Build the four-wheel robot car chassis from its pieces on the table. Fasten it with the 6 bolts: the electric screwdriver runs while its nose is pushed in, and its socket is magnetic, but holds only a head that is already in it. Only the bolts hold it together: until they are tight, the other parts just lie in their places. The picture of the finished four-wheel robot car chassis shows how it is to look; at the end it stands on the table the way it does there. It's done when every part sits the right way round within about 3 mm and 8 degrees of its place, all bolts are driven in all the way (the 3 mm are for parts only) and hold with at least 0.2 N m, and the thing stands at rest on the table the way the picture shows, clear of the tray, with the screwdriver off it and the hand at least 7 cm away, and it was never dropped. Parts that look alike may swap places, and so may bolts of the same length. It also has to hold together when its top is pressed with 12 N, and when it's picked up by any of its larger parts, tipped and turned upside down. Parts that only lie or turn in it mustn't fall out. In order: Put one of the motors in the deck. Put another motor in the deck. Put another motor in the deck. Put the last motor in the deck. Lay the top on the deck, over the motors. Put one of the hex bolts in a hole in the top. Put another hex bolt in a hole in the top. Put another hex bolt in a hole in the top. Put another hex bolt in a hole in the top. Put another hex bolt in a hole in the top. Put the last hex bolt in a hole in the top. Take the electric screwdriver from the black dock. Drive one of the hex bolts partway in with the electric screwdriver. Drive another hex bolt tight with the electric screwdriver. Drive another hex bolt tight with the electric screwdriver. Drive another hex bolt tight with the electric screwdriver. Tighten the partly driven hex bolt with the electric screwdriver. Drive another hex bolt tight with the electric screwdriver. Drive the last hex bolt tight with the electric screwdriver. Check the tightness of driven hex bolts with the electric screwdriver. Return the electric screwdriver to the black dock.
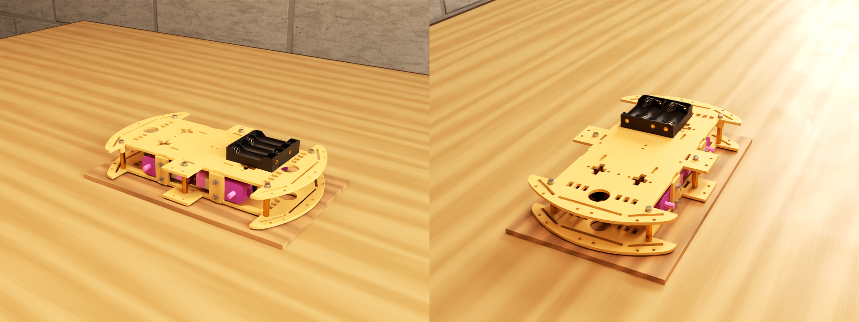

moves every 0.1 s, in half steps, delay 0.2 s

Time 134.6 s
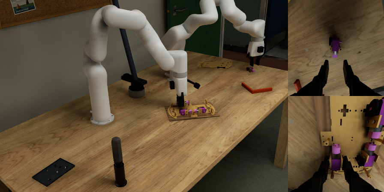C526 R539695623501600500510500401036e458568613 L677687739500600500596500529036e589589692

R498504501493492495500
R500504503493492495500
R501502502493492495500
R503502500495494497500
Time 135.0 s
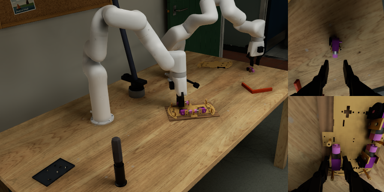C526 R539696624504600495516495401036e458568614 L677687739500600500596500529036e589589692

R500504497495496497500
R500504500497496497500
R500504500497496497500
R500502500
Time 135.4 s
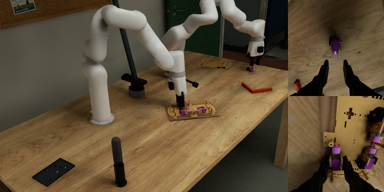C526 R539696624507599491519490402036e458568614 L677687739500600500596500529036e589589692

R498504501
R499504498
hold
R499500496
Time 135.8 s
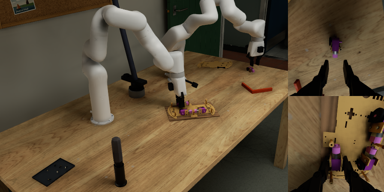C526 R539697624508599491521489403036e458569615 L677687739500600500596500529036e589589692

hold
hold
R499500498501502502500
R497500500
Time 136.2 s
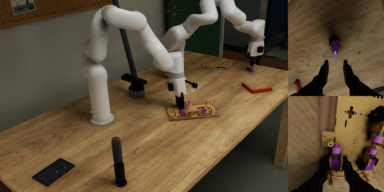C526 R539697623508599491521489403036e458569614 L677687739500600500596500529036e589589692

R496500498503504503500
R497500500507506505500
R500500497508508506500
R500500497508508506500
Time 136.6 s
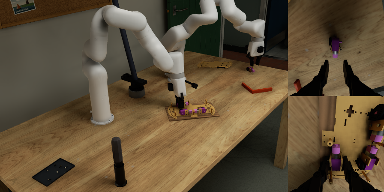C526 R538697623507599492519491402036e458568614 L677687739500600500596500529036e589589692

R500502500507508505500
R502502499507508505500
R501502502504506505500
R501500502503504503500
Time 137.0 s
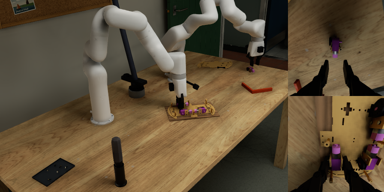C526 R538697623502600497514497401036e459569614 L677687739500600500596500529036e589589692

R501502502
hold
hold
hold
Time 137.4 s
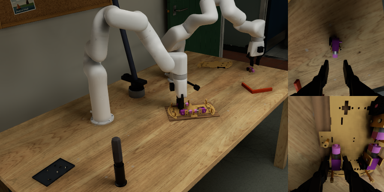C526 R539697623500600499510499401036e460569613 L677687739500600500596500529036e589589692

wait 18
R500500500
hold
hold
hold
hold
hold
hold
hold
hold
hold
hold
hold
hold
hold
hold
hold
R500500500500500500514
hold
hold
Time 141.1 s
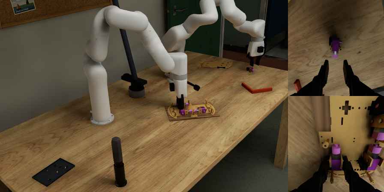C526 R539698623500600499510499401036e460569614 L677687739500600500596500529036e589589692

hold
hold
hold
hold
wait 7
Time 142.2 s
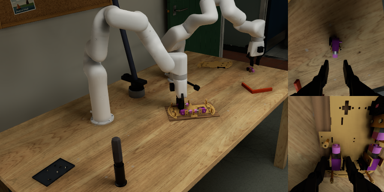C526 R539698623500600499510499401050e460569614 L677687739500600500596500529036e589589692

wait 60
L500502500
L497514500500502500500
L496530501500506500500
L494540499500506500500
L499536498500504500500
L500532500e509516492
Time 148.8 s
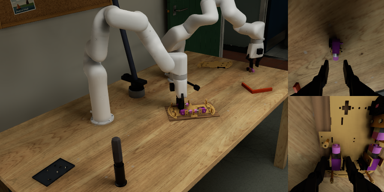C526 R539698623500600499510499401050e460569614 L676692739499600500596500526036e590591692

L500526500
L502518499
L500514500
L497512500
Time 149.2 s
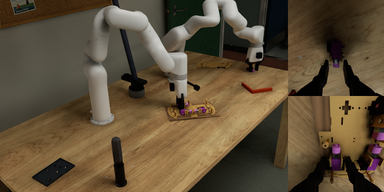C526 R539698623500600499510499401050e460569614 L676697738499600500597501526036e592593691

L499508498
hold
L500502500
hold
